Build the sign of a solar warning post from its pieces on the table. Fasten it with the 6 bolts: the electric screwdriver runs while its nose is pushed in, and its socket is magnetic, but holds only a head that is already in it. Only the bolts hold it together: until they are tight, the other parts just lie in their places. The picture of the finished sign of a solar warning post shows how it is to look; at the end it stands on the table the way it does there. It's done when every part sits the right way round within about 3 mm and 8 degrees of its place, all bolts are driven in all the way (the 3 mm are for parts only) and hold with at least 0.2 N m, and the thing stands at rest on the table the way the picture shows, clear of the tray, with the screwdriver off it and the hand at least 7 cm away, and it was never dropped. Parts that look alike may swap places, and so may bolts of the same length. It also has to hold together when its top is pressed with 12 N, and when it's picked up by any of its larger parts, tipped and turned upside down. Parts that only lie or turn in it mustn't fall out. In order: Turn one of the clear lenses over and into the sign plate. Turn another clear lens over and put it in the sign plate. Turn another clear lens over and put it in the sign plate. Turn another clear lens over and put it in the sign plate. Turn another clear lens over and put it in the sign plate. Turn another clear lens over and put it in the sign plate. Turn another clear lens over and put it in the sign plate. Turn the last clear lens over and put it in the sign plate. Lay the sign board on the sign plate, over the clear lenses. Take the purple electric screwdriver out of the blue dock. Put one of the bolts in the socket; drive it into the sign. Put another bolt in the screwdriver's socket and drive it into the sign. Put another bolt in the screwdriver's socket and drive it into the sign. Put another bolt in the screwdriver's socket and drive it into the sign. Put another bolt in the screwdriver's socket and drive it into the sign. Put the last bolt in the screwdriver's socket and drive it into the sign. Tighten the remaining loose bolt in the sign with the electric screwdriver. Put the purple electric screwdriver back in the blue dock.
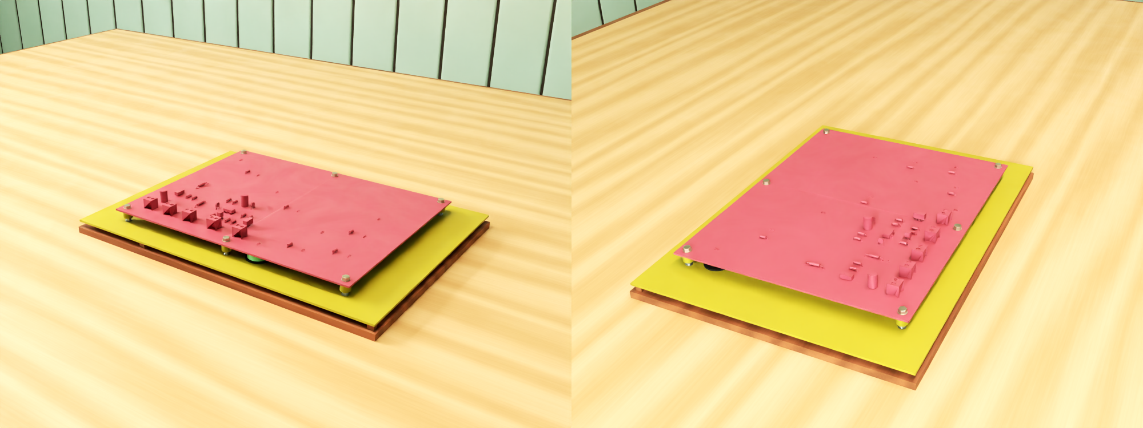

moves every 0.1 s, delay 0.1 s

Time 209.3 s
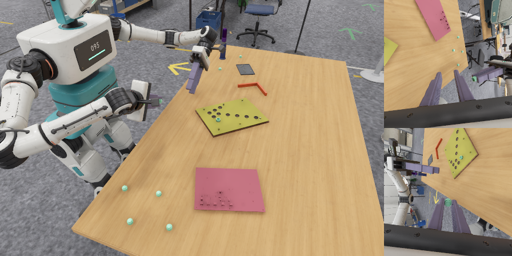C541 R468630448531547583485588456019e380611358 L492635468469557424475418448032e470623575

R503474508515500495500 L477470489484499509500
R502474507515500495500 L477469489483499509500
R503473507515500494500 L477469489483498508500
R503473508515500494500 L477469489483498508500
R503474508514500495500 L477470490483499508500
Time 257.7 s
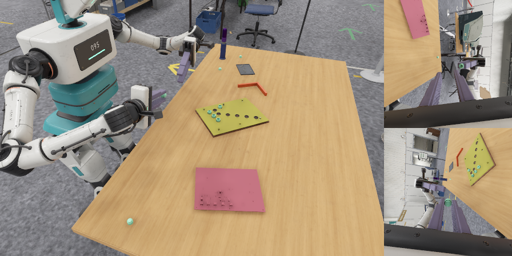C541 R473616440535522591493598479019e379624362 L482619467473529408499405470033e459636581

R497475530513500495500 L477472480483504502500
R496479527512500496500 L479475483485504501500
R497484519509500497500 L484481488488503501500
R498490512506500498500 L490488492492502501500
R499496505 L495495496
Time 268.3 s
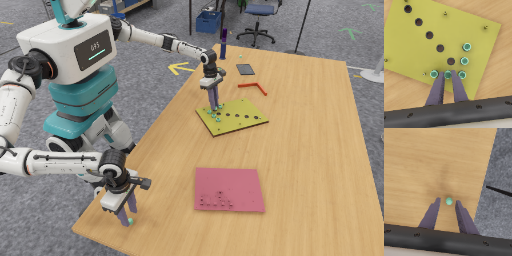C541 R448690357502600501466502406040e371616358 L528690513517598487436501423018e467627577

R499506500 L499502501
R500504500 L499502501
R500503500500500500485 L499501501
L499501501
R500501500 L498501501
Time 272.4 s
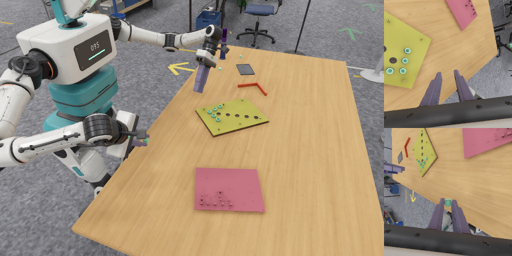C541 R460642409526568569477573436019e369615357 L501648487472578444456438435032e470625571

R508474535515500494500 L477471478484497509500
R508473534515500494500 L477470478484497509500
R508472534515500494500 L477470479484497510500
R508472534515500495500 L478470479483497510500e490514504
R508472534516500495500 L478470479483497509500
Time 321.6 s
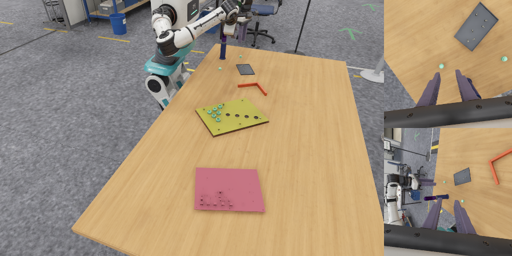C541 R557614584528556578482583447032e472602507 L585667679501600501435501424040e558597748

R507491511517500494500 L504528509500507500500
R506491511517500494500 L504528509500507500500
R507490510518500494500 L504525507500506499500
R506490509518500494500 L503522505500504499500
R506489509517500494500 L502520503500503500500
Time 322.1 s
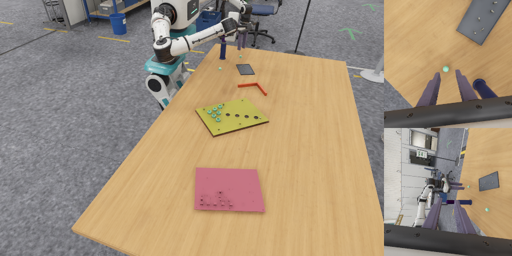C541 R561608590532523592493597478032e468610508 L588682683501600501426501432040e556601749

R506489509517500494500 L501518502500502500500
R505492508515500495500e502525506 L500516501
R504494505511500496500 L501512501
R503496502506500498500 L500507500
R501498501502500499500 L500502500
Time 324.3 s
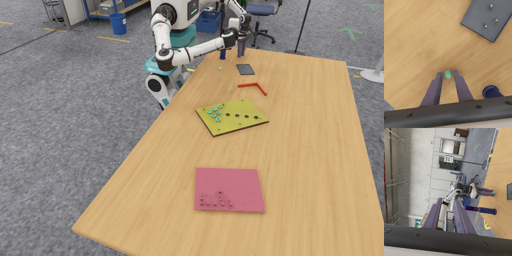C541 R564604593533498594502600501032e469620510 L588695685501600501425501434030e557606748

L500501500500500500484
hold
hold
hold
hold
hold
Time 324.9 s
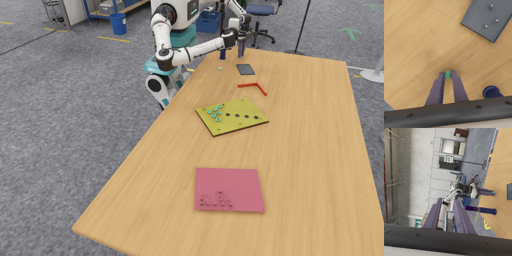C541 R564604593533498594502600501032e469620510 L588695685501600501425501434019e557606748

hold
L500500500500500500495
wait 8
L500499500
R500500501e500505502 L500490500
R501500502 L500479499
R501500502e502506502 L498467494497499502500
R501500502 L496459488494498505500
R501499503e502507502 L494462480490497507500
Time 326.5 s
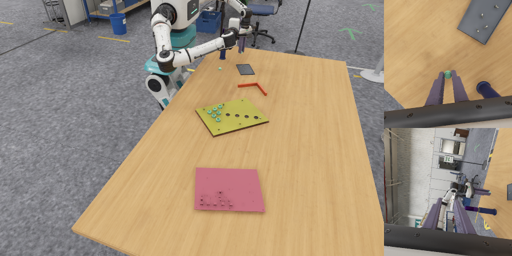C541 R564604594533498594501600501032e470622511 L587681682498600496426496433019e555602750

R501500504 L492469474487496509500e500492500
R501501505e502507503 L491473472486496510500
R501500505 L491474471486496510500e501497499
R502501505e504509503 L491475471486496510500
R502499505 L491474471485495509500e501498500
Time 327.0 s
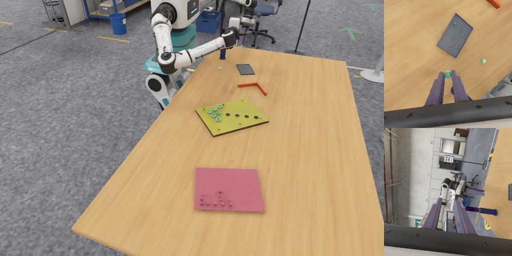C541 R565604596533498594502600501032e471624512 L583666668483595473434469432019e556600750

R502500506 L491474471485495510500
R502498506e504505505 L492471472485496510500
R502500506 L492472472486496509500
R502501507 L492473472486495509500
R502502507 L492473472485495510500
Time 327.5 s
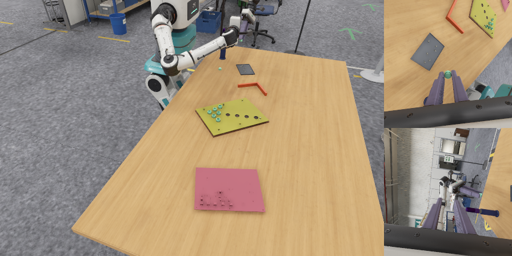C541 R566604600533498594502600501032e475628515 L577649650470577444450437440019e556599749

R503500506 L492472472485496510500
R502500506 L492472472486496509500
R502500505 L493471472486495509500
R502500505 L493471473485495510500
R502500505 L493472474485496510500
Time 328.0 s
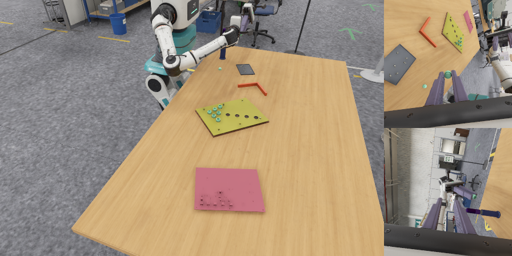C541 R567604603533498594502600501032e476629515 L573634635464555425466417455019e557602748

R501500504 L493471474485496509500
R501500504 L493470474486495509500
R501500504 L493470474486495510500
R501500503 L494471474485496510500e502522493
R501500502 L494472475485496509500e502529491
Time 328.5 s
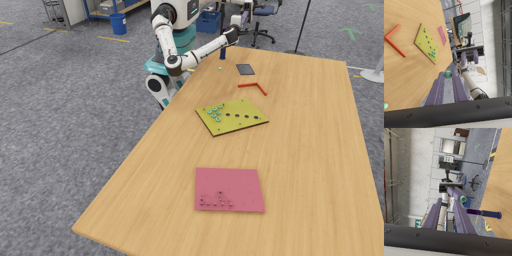C541 R568604605533498594502600501032e478630516 L569616619463522410488403481019e558609745

R501500502 L495472477486495509500e501528490
R501499502 L496477482489496507500e500524490
R500499502 L497484487492498505500
L498492493496499503500e499512494
L499498498
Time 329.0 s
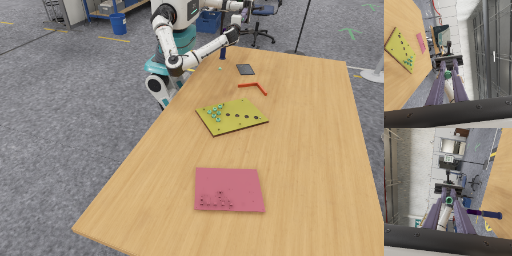C541 R568604606533498594501600501032e479630516 L567605610467502406500400498019e559621740

hold
hold
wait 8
R501500500501500500496
R502500504
R503500508
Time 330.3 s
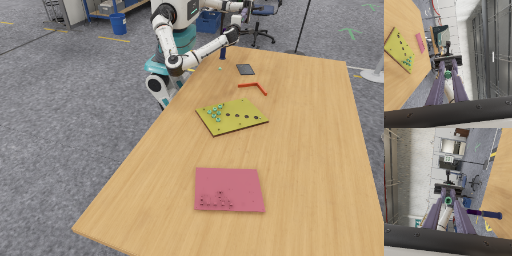C541 R568604606533498594502600502032e479630517 L567605610467502406500400498019e558621740

R503500509500500500506
R502500508
R501500505
R501500503
hold
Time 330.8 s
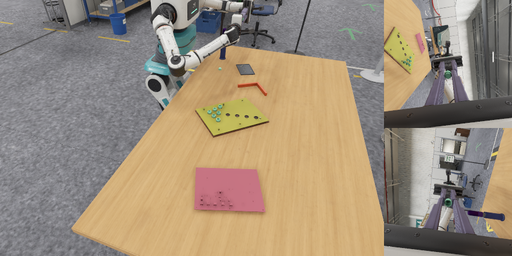C541 R569604610533498594501600502028e481631517 L567605610467502406500400498019e558621740

hold
R500500500499500500472
hold
R500501501
hold
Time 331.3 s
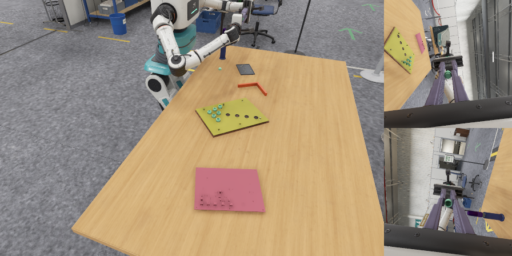C541 R570604611533498594502600501028e482630517 L567605610467502406500400498019e558621740

hold
hold
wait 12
L500500500499500500514
L500500500499500500513
hold
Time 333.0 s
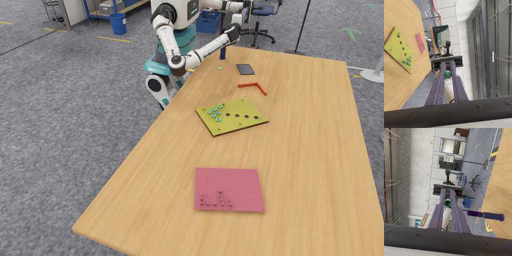C541 R570604611533499594501600501019e482630517 L567605610467501406500400498019e558621740

hold
hold
hold
L500500500
hold
R498500495 L502500505501500500500
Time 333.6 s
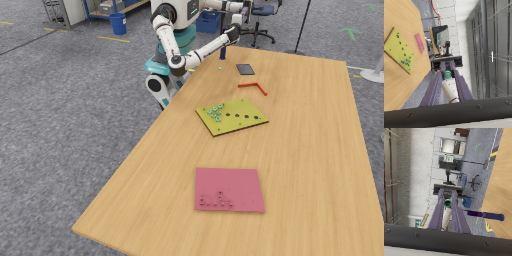C541 R570604611533498594501600501019e482630517 L567605610467501406500400499032e558621740

R495502485499500500500 L504500514502500499500e494501508
R492509474495500500500 L505503519505500498500
R491519466489499501500 L505507519510500497500
R491525462485499501500e483481488 L504508517514500495500
R492529461483498501500 L503509515515500494500
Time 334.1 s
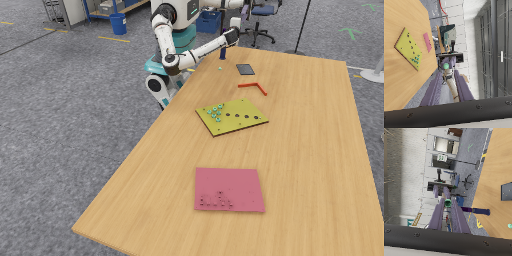C541 R566612596533512594501599487019e473625513 L570607619468516407495401484032e556616746

R492530462482498501500 L502510513515500495500
R492530462482499501500 L502510513515500495500
R492530462482499501500 L502509514516500495500
R492531462482499502500 L502508514516500495500
R492531462482499502500 L502508514515500494500
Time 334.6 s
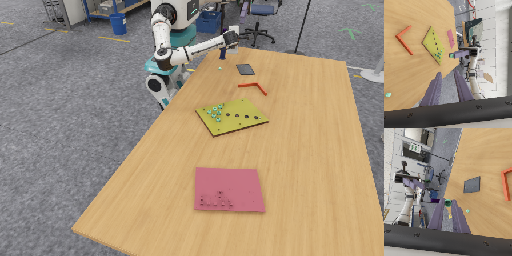C541 R561629575530544585499589454019e468618509 L571613627471546416486411456032e557606747

R492529461482499501500 L502509514515500494500
R492529460482499501500 L502509515516500495500
R492529460482498501500 L502508514516500495500
R492529460483498501500e494491497 L502508514515501495500
R492528460483499501500 L503508516515501495500
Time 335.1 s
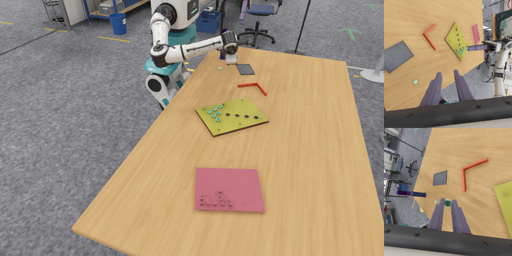C541 R557644555527568568500571430019e465614508 L572618634477569432478428434032e560601745

R492527460482499501500 L503507516516500495500e506485492
R492528459482499501500 L503507516516500495500
R492529459482499501500 L502508516515500494500
R492529460482499501500 L503508516515500494500
R491527459482499501500 L503506516516500495500e505484490
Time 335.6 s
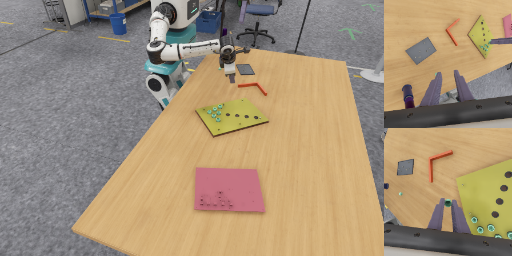C541 R552662530524589540501541409019e460610507 L574623644486589458471455415032e564593739

R492527459482499501500 L503506516516500495500
R492526458482499501500 L503505516515500495500
R492525458482499501500 L503506516515500495500
R493526464484499501500 L503506516515500495500
R494529473488500500500 L502505516515500495500e504487489
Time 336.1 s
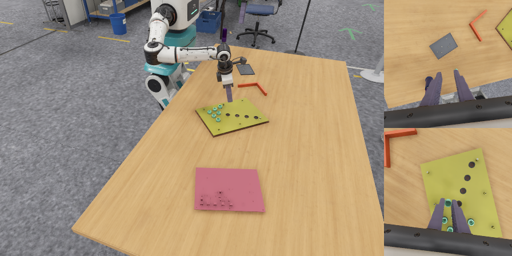C541 R547677508522597509502509400019e457611507 L576626654495599486469485406032e567586733

R496528483493500500500 L502503514513500495500
R498524492496500500500 L502502510509500496500e501487494
R500517498 L501502506506500498500
R500507500
hold
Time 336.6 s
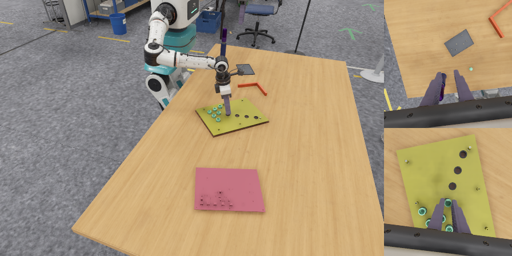C541 R546688503522598502502502400019e456613508 L576628659501600501468502405032e567581730

hold
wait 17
R500501500
R500503501
R499505501
hold
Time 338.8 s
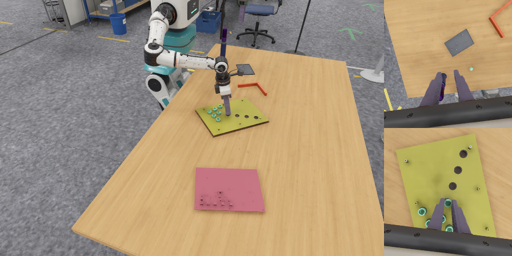C541 R546689503522598502502502400019e456613508 L576627659501600501468502405032e567581730

R499502500
R498501500
hold
R499501500
hold
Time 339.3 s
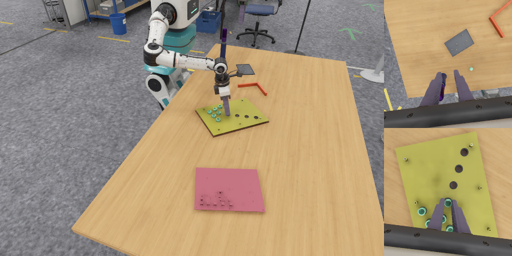C541 R546690503522597502502502400019e456613508 L576627659501600501468502405032e567581730

R498502500
hold
R498502500
R499503500500500504500
R499503500500500510500
R500503500500500514500
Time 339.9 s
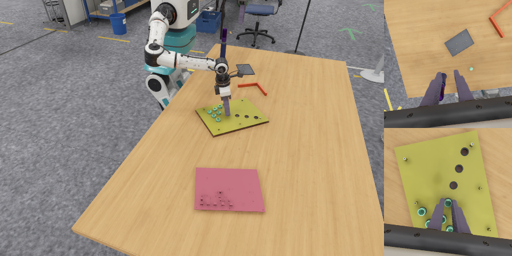C541 R546690503516599502502502400019e460615508 L576627659501600501468502405032e567581730

R500503500500500514500
R501502500500500510500
R500502500
hold
hold
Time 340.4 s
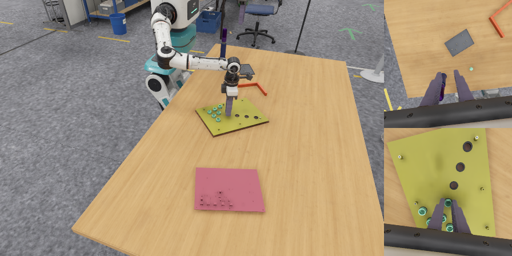C541 R546691503501600502502502400019e470617510 L576627659501600501468502405032e567581730

R500502500500500501500
hold
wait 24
R500502500500500500515
R500502500500500500506
hold
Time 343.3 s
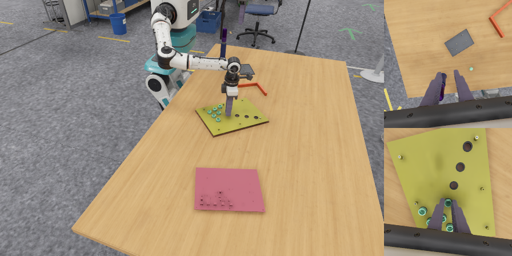C541 R546691503501600502502502400019e470618510 L576627659501600501468502405032e567581730

hold
hold
hold
R501496500
R500486500
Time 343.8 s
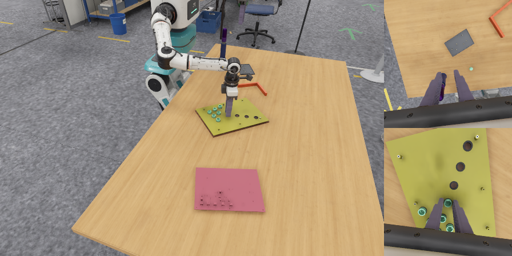C541 R546691503501600502502502400025e470618510 L576627659501600501468502405032e567581730

R500474502
R500463508500501500500
R499457516500503500500
R498460525500505500500
R499464532500506500500
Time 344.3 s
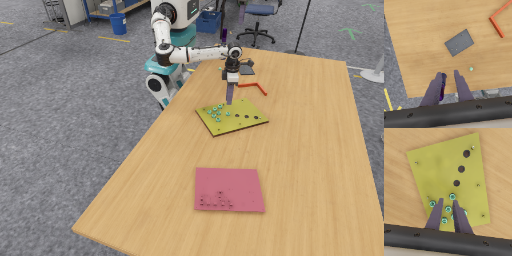C541 R546673508501600502499502400025e469613509 L576627659501600501468502405032e567581730

R499467536501506501500
R498468538501506501500
R498468538501507501500e512490500
R498467537500507500500e512481499
R498467536501506500500e513476500
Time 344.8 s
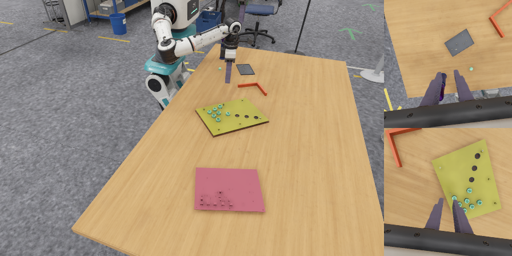C541 R545653530502600501485501401025e474607508 L576628659501600501468502405032e567581730

R498467536501506501500e514473501
R498467537501507501500e516470503
R498467537501507500500e515468504 Le499499501
R499469537501506500500e515466506
R499471533501506500500e514468508
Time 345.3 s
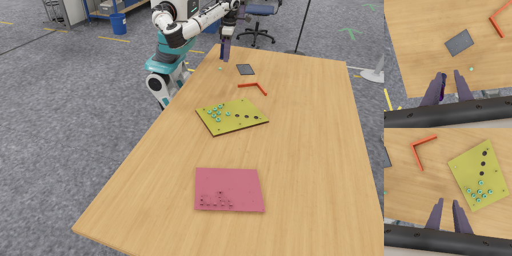C541 R544636549502600501474501404025e481593509 L576628659501600501468502405032e567580730

R499476526501505500500e510471508
R499485517
R500493508501501500500e503491503
hold
hold
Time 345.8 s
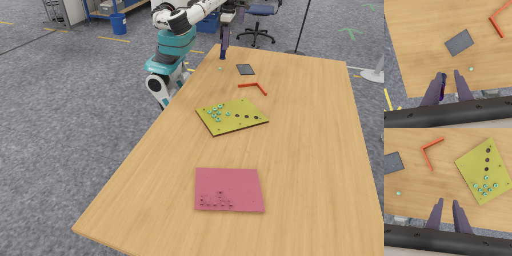C541 R543627559502600501468502405025e486581513 L576627659501600501468502405032e567580730

hold
hold
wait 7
B499500498
R498500498 L501500498500501500500 B497500493
R495500496500502500500 L501500494500502500500 B493500485
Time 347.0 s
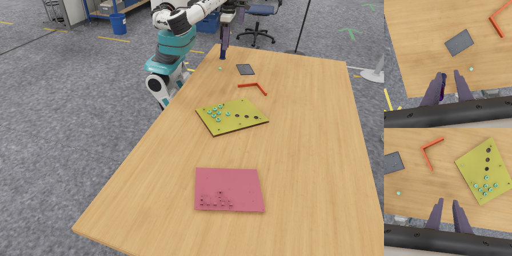C541 R543627559502600502468502405025e485581512 L576628659501600501468502405032e567580730

R492500493500503500500 L500500490500502500500 B489500477
R489500492500503500500 L500499488500503500500 B485500470
R489500492500503500500 L500500487500503500500 B481501463
R489499493500503500500 L499500487500503500500 B478501456
R489499494500503500500 L499500488500503500500 B475501450
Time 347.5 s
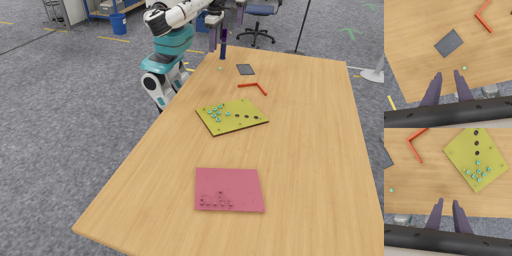C541 R523627551502600501454502411025e461582512 L571628645501600501455501411032e570580717

R489500494500503500500 L498500488500503500500 B472501444
R489500494500503500500 L498500489499503500500 B470502439
R490500496500502500500 L497499491499503499500 B468502434
R491500497500502500500 L497499492500502499500 B466502429
R491500497500502501500 L497500492500502500500 B464503426
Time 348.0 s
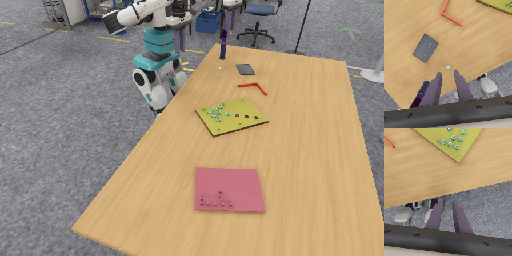C541 R480627545502600501432502427025e410583524 L552628623501600501431501427032e569580693

R492499498500502501500 L497500493500502500500 B462503424
R495499500 L498500495 B461503421
R495499500500501500500 L498500496499501500500 B461503420
R496500500 L498500497 B461503419
R499500500499501500500 L499500499 B461503420
